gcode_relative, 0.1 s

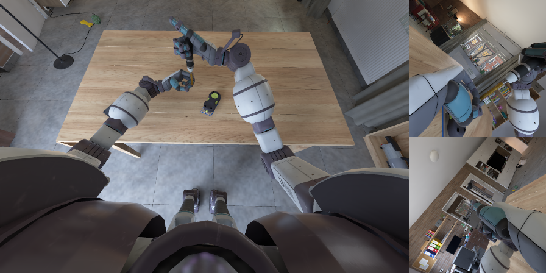R 556 149 1153, -57 82 5, 82 57 -1, 0, tips 85 117 98, 31 51 85, 7 50 81. L 612 92 934, -47 -88 2, -88 46 -10, 0, tips 24 -50 133, 28 -65 136, 9 -55 82. Base. Camera 110 3 1503, 36 2 -93, 6 -100 0

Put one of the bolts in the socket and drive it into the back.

T1 G91 G1 X-0.4 Y0.0 Z0.0 A0.1 B-0.1 C0.2 S0.0
T2 G91 G1 X0.9 Y0.6 Z0.3 A0.2 B0.5 C0.0 S0.4
